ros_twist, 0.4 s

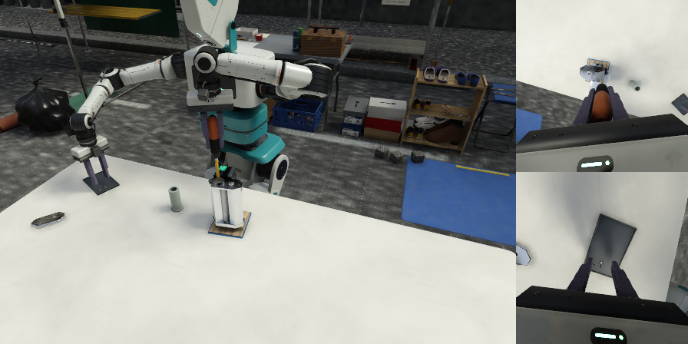R 495 -354 45, 0 0 -100, -100 1 0, 46. L 404 206 334, 0 -1 -100, 62 -79 1, 29. Base. Camera 1114 838 887, -68 -45 -58, -54 84 -2

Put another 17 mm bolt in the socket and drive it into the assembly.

right_twist: {linear: {x: 0.000, y: 0.000, z: 0.000}, angular: {x: 0.00, y: 0.00, z: 0.00}}
right_gripper: {position: 0.046}
left_twist: {linear: {x: 0.002, y: 0.000, z: 0.021}, angular: {x: 0.00, y: 0.00, z: 0.00}}
left_gripper: {position: 0.019}
cmd_vel: {linear: {x: 0.000, y: 0.000}, angular: {z: 0.000}}
